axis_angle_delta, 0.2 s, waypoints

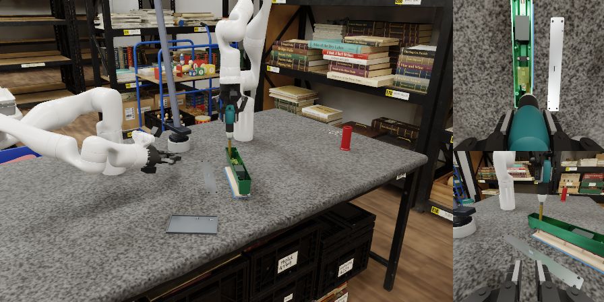R 349 -216 131, -24 92 -32, 97 25 0, 17. L 327 42 225, 0 0 -100, -47 -88 0, 36. Camera 1412 -773 628, -75 55 -37, 59 81 1

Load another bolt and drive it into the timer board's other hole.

right position: 0.0 0.0 0.0; rotation: 0.70 -0.68 0.21 0.1
left position: 0.0 0.0 -0.2; gripper: 2.7
